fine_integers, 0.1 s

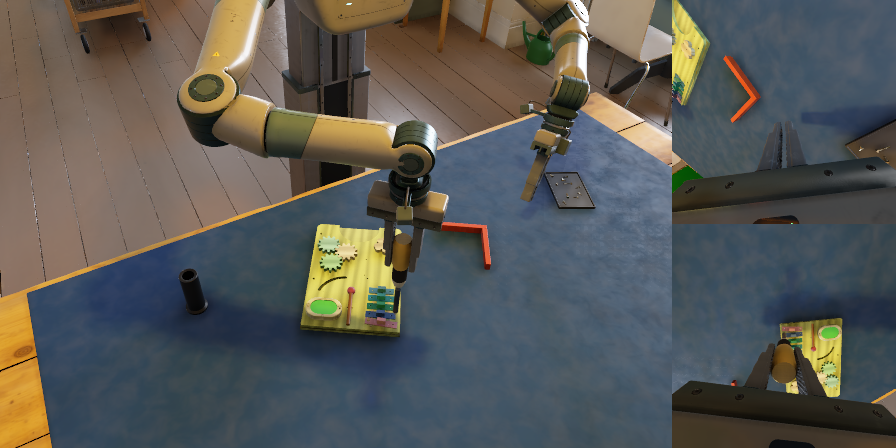R 651 -240 970, 0 1 -100, -74 -68 0, 35. L 521 230 839, 20 -39 -90, -36 82 -44, 8. Base. Camera 1206 -673 1736, -64 34 -69, 47 88 0
65076,-24048,97030,-28704,12638,97,3456,52060,23009,83892,-6175,28882,-6595,753,0,0,0

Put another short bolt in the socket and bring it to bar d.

65307,-24650,95724,-28781,12645,-35,32,51808,26251,83724,-1170,29387,-5397,877,0,-1,-3
